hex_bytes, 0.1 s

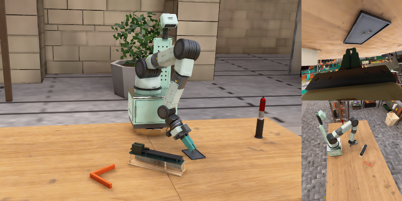R 222 642 1504, 57 69 -45, 62 0 78, 6. Camera 693, 1 26 97, 100 -3 0

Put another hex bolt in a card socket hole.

7E476D7A985C89B87EFFD
